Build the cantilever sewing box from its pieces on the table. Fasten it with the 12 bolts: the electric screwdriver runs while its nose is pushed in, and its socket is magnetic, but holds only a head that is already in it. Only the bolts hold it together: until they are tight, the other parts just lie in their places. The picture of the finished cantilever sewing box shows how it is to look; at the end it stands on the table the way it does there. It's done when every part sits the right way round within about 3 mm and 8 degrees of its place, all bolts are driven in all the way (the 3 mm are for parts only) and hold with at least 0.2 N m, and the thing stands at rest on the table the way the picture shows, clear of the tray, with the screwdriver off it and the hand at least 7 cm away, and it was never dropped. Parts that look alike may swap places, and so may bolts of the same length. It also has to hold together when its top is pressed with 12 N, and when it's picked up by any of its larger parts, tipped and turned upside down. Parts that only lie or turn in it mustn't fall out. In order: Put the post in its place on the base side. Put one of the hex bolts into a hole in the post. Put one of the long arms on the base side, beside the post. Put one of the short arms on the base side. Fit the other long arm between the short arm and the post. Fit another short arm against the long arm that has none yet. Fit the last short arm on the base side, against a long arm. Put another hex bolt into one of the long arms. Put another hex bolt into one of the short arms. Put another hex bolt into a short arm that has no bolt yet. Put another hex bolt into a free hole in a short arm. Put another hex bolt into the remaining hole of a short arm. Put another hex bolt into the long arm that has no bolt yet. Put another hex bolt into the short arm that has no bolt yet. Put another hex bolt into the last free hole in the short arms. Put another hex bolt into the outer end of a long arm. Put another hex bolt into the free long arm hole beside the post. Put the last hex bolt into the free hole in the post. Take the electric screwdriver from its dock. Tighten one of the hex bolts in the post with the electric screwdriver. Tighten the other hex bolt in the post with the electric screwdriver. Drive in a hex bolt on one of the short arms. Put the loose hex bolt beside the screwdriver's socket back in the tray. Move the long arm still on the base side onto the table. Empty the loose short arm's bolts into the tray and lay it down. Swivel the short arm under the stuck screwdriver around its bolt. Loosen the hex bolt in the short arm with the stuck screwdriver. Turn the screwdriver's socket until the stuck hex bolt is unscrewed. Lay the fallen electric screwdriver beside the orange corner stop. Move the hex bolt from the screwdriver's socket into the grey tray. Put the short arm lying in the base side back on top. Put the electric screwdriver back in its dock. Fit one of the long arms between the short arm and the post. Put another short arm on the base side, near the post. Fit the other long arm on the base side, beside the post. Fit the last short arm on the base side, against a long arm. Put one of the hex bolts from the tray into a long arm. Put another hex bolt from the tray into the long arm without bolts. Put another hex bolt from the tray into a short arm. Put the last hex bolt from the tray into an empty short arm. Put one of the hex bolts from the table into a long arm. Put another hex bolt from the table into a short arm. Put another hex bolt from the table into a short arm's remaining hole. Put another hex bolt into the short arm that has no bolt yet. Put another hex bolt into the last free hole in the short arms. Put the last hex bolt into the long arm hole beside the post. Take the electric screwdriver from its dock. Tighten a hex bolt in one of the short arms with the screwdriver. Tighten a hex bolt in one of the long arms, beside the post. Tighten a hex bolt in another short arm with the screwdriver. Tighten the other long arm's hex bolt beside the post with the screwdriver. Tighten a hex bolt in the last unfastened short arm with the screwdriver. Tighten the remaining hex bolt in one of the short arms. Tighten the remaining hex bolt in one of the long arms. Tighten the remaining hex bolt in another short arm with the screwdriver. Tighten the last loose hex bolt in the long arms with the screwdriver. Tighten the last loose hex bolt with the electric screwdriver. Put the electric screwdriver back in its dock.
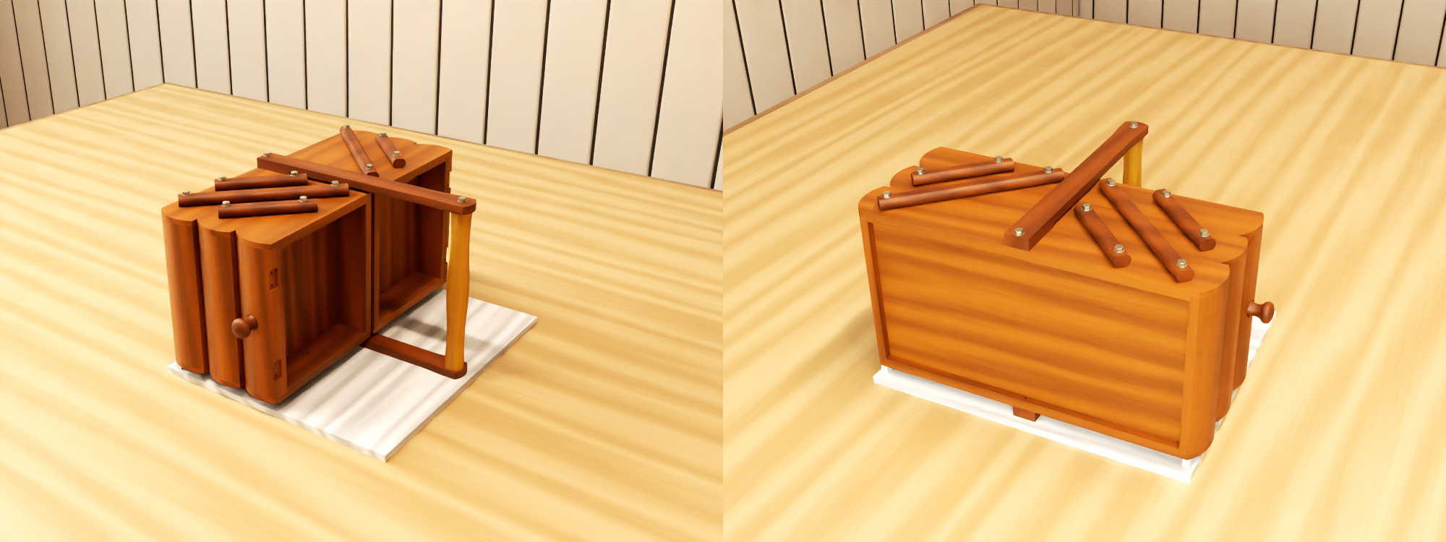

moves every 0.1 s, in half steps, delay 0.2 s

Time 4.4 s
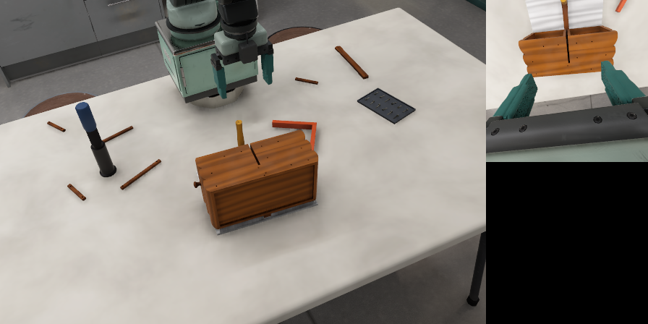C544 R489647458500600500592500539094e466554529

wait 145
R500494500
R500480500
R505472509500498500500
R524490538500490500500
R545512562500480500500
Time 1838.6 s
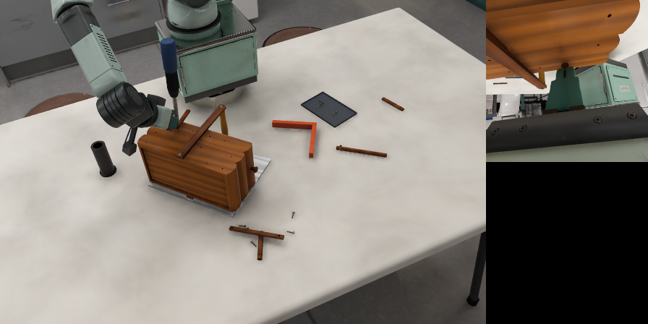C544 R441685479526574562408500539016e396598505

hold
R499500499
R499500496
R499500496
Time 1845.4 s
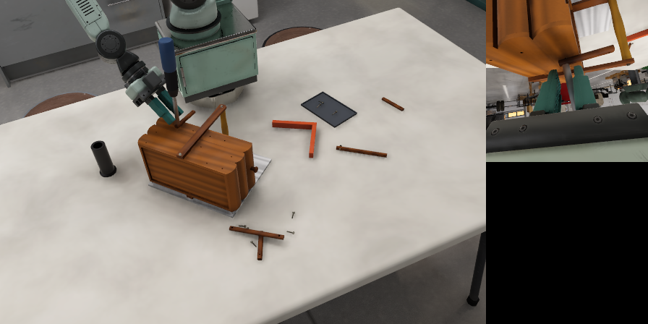C544 R443685482561568460555500584022e374586553

hold
hold
hold
hold
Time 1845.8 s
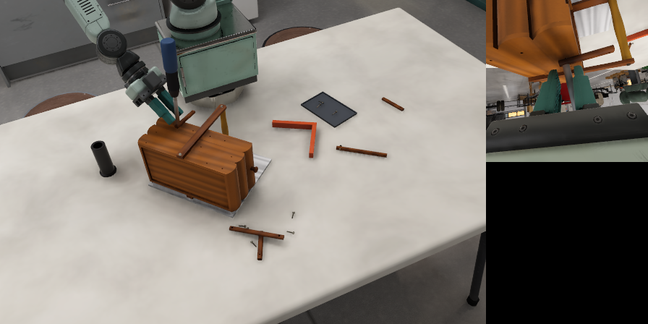C544 R443685482561568460555500584022e373588553

hold
hold
hold
hold
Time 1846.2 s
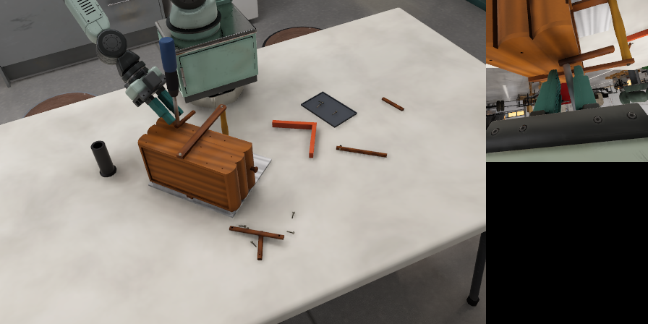C544 R443685482561568460555500584022e373588553

hold
hold
hold
hold
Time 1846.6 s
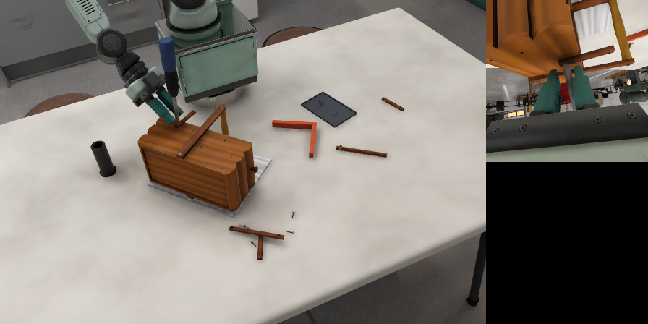C544 R443685482561568460555500584022e373588553

hold
hold
hold
hold
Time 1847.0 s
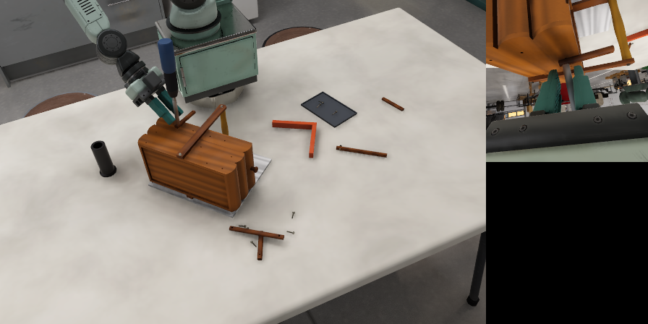C544 R443685482561568460555500584022e373588553

hold
hold
hold
hold
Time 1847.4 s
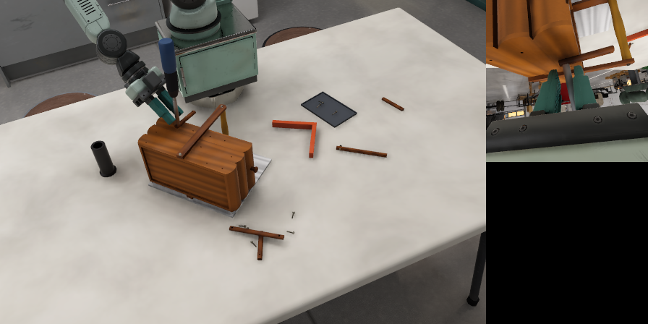C544 R443685482561568460555500584022e373588553

hold
hold
hold
R500500500500500500478
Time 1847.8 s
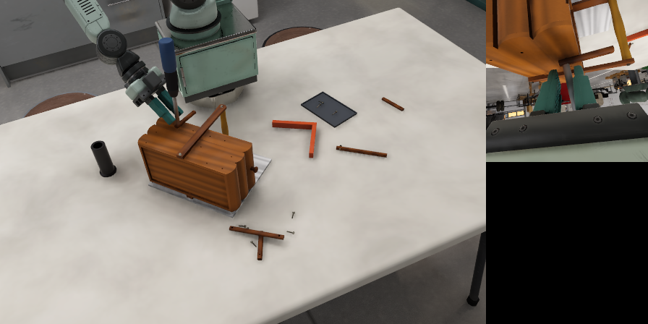C544 R443685482561568460555500584022e373588553

hold
hold
hold
hold
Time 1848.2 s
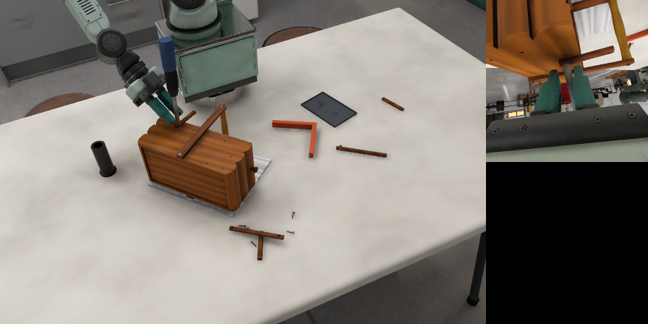C544 R443685483561568460555500584011e373588553

hold
R499502499501498499500
R500502500501484499500
R500502500501472499500
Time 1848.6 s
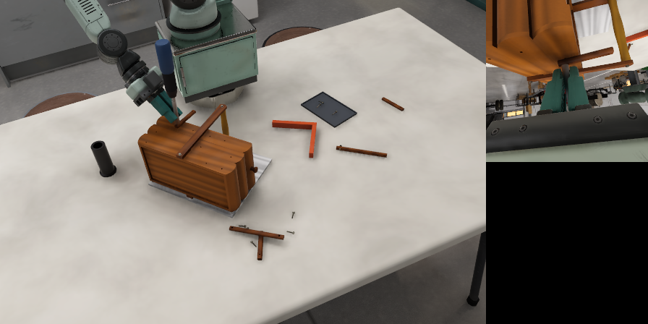C544 R443685483562568460553501585011e373588554

R500500497503464500500
R500500497503462500500
R500502497501464499500
R499502499501466499500
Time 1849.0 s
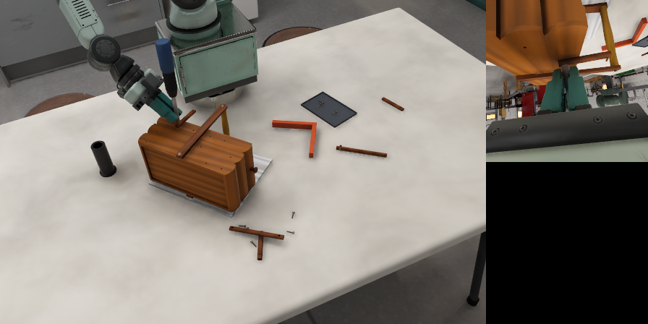C544 R443685483570568477530501595010e375587547

R500502497503464500500
R500502497503464500500
R500502497501464499500
R500502497501464499500
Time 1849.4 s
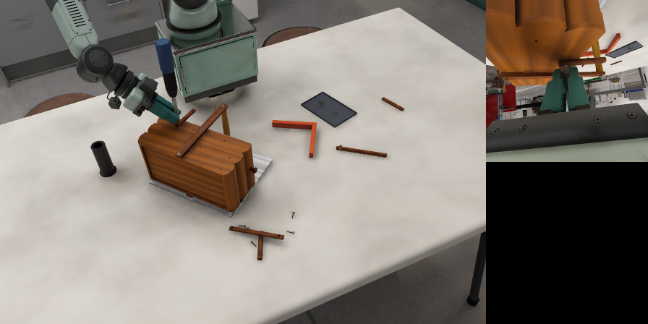C544 R443685483573568497503501600010e377589539

R502500496503464500500
R500500494501464501500
R502500496501464501500
R502500496500466500500
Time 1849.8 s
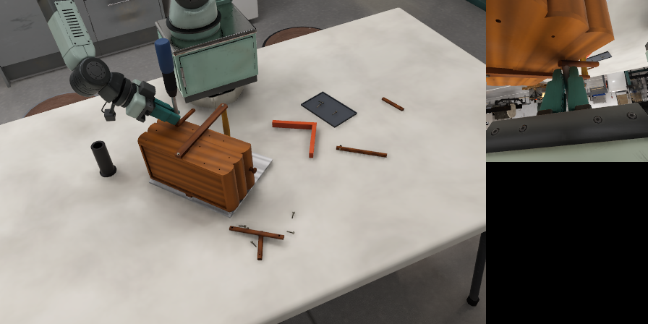C544 R443685483571568519474500597010e379592530

R502498496500466500500
R503498494501464499500
R504498496503462500500
R503500497501464499500
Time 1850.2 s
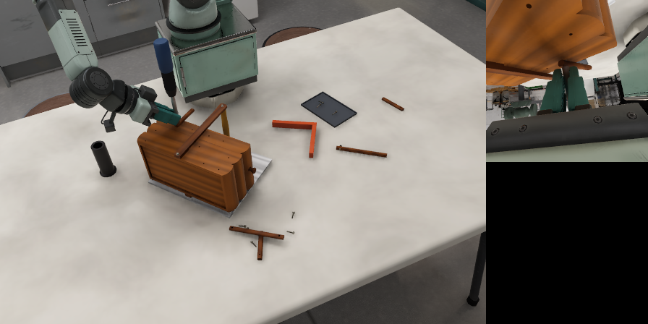C544 R443685483563568537449501586010e383595522

R503500497501464499500
R503498497503462500500
R504498496501462501500
R503498497501464501500
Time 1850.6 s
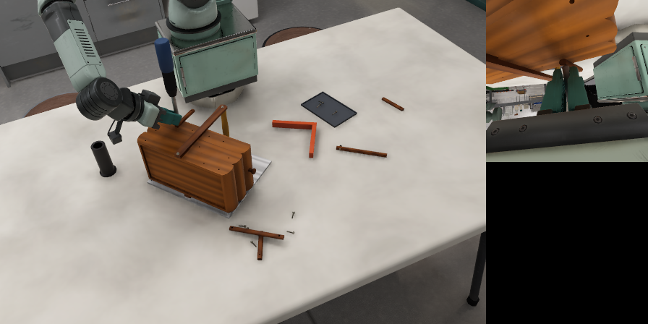C544 R443685483550568553427501568010e388598513

R503498497501464501500
R504498499501464499500
R504498499501462499500
R503498500500462500500
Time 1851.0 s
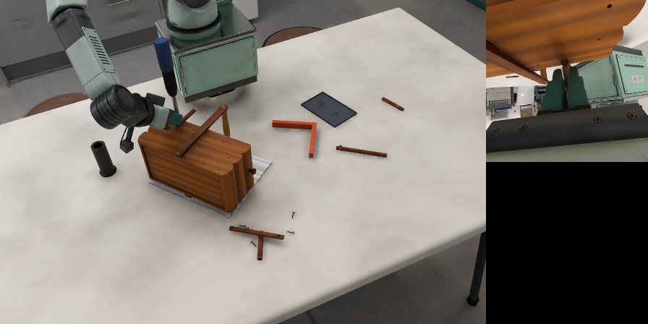C544 R443685483535568564412500548010e392600508

R503498500501464501500
R501498501503468500500
R501498501503480500500
R501500504503492500514
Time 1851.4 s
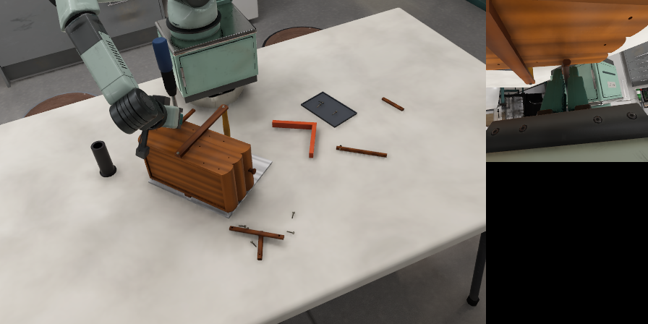C544 R443685482515568571402501520010e400602500

R503500503503498500512
hold
hold
R499502501500504500500
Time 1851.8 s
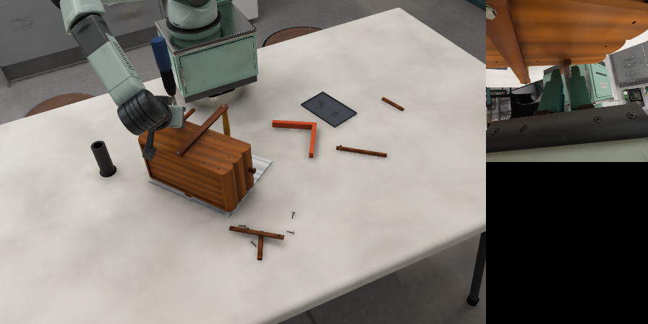C544 R443685482512568573401500516024e401602500

R499500501500518500500
R500500500500530500500
R499500499500536500500
R499500499500538500500
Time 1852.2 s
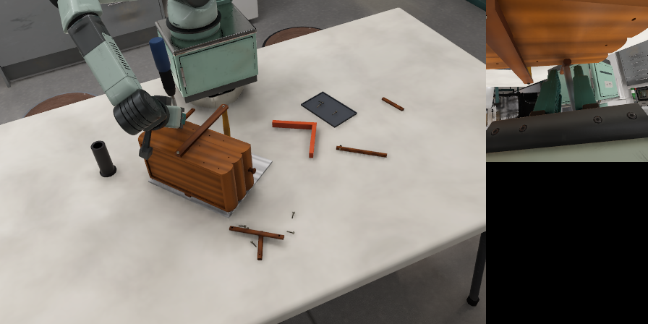C544 R443685483521568571404500528022e398601502

R500500500500538500500
R500500500500538500500
R500500500500538500500
R500500500500538500500
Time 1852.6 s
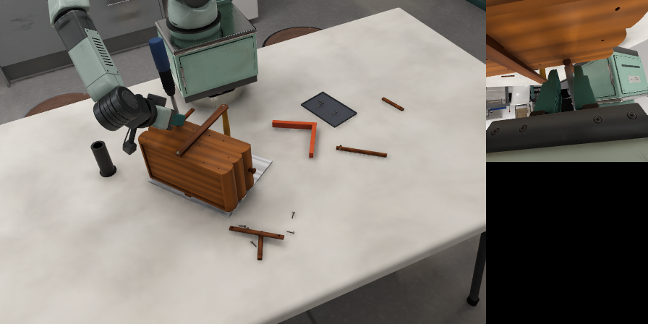C544 R443685483540568562416500554022e392600508

R501500499499538499500
R500498500499536499500
R500500500500536500500
R501500499500538500500
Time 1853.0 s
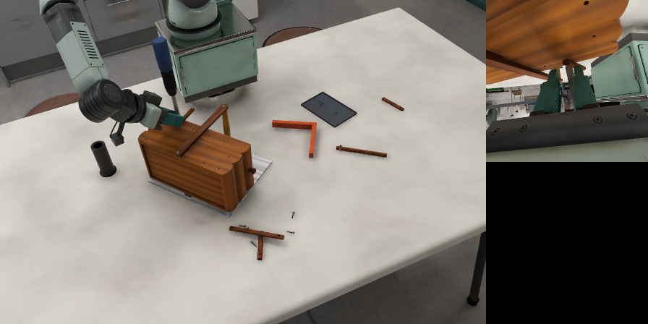C544 R443685483556568548434500575022e386597516

R500500500500538500500
R500500497500538500500
R500500497500538500500
R501500499500536500500
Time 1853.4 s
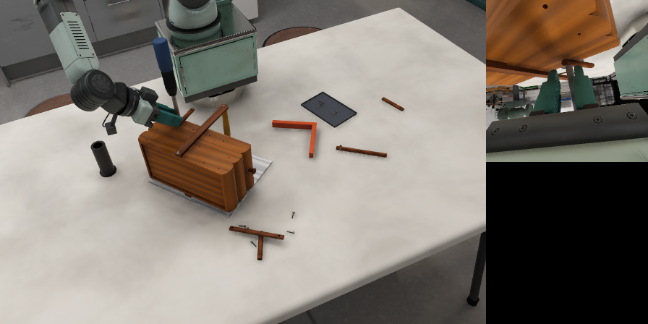C544 R443685483567568531459500591023e382594524

R501498499500538500500
R500498497500538500500
R502500496499538501500
R502500496499536501500
